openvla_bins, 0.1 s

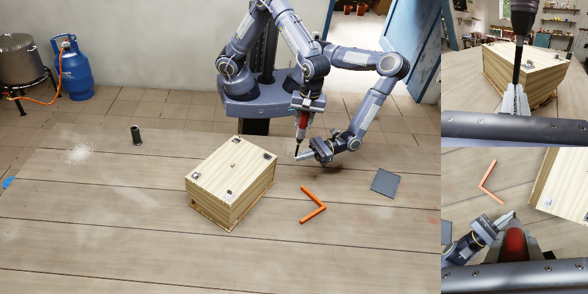R 295 -82 1151, -1 74 67, -97 -18 19, 31. L 304 41 1264, -95 29 -9, -26 -65 71, 2. Base. Camera 1033, 1 -74 -67

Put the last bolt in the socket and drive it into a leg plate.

128 128 128 128 128 128 50 128 128 128 128 128 128 38 128 128 128
